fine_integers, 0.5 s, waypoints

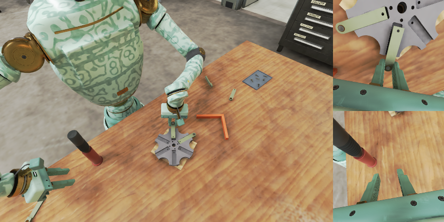R 397 -350 148, -1 54 -84, 100 4 2, 39. L 412 96 40, -7 -8 -99, -63 -77 10, 17. Base. Camera 772 -174 712, -51 34 -79, 63 77 -7
39653,-34967,14835,-18558,-19384,-5652,3861,41183,9604,4022,28658,-10313,-648,1687,0,0,0

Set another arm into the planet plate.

35584,-45879,10341,-16153,-25439,-2466,3861,41174,9590,3799,28637,-10299,-579,0,0,-13,0
